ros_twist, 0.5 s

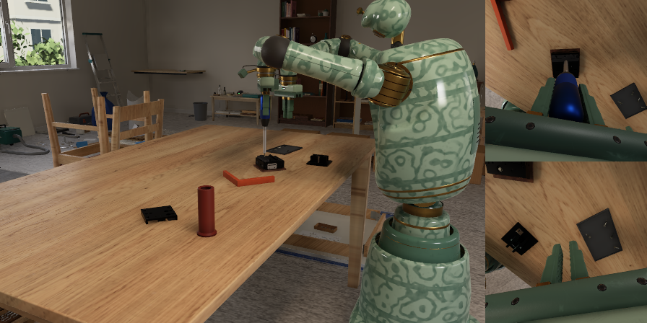R 530 -111 169, 0 0 -100, 91 -42 0, 12. L 539 92 210, 1 0 -100, 50 -86 1, 34. Base. Camera -92 1522 427, 44 -87 -25, -89 -45 0

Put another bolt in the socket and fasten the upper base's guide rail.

right_twist: {linear: {x: 0.000, y: 0.000, z: 0.000}, angular: {x: 0.00, y: 0.00, z: 0.00}}
right_gripper: {position: 0.012}
left_twist: {linear: {x: -0.003, y: 0.001, z: 0.000}, angular: {x: 0.00, y: 0.00, z: 0.00}}
left_gripper: {position: 0.000}
cmd_vel: {linear: {x: 0.000, y: 0.000}, angular: {z: 0.000}}
